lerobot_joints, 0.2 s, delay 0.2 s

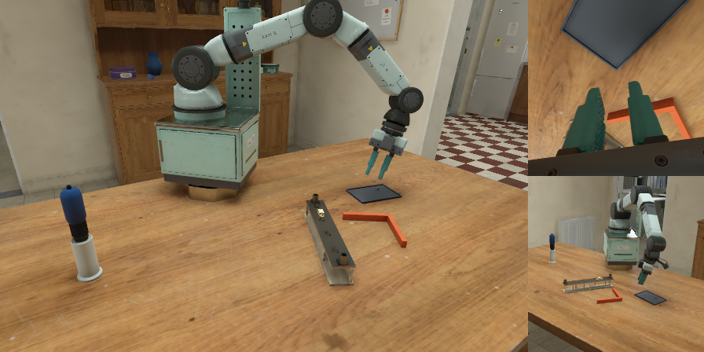R joints -99 63 -1 73 -10 61 113, -43 502 97, 21 -25 -95, 17 96 -22, 27. Camera 911 387 472, -89 -21 -40, -24 97 2
{"j1.pos": -99.4, "j2.pos": 62.7, "j3.pos": -1.2, "j4.pos": 73.1, "j5.pos": -9.9, "j6.pos": 60.8, "j7.pos": 113.4, "grip.pos": 29}

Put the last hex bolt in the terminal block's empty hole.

{"j1.pos": -102.1, "j2.pos": 62.1, "j3.pos": -3.3, "j4.pos": 75.3, "j5.pos": -1.0, "j6.pos": 50.1, "j7.pos": 134.8, "grip.pos": 29}
